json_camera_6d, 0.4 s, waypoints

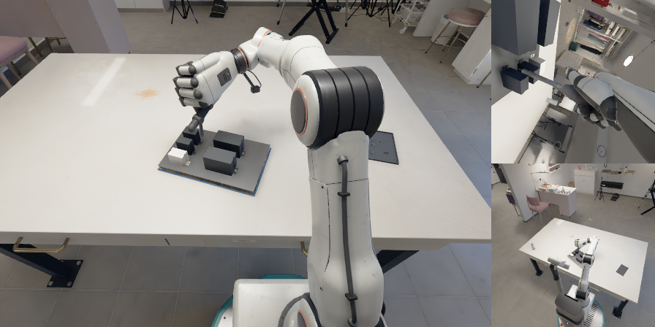R -208 -195 669, -95 3 32, -19 76 -63, 0, tips 93 135 113, 30 46 98, 8 46 82, -16 47 78, -41 59 64. Base. Head 0 50. Camera 592, 0 -64 -77
{"arm": {"position": [-0.208, -0.195, 0.669], "rotation": [0.261, 0.654, 0.710, -0.194, 0.756, -0.626], "gripper": 0.000, "thumb": [0.093, 0.135, 0.113], "index": [0.030, 0.046, 0.098], "middle": [0.008, 0.046, 0.082], "ring": [-0.016, 0.047, 0.078], "little": [-0.041, 0.059, 0.064]}, "base": [0.000, 0.000, 0.000], "head": [0.000, 0.874]}

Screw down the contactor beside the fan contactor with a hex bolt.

{"arm": {"position": [-0.215, -0.181, 0.692], "rotation": [0.267, 0.655, 0.706, -0.195, 0.755, -0.627], "gripper": 0.000, "thumb": [0.091, 0.136, 0.114], "index": [0.031, 0.046, 0.094], "middle": [0.008, 0.049, 0.081], "ring": [-0.016, 0.049, 0.076], "little": [-0.041, 0.059, 0.064]}, "base": [0.000, 0.000, 0.000], "head": [0.001, 0.875]}
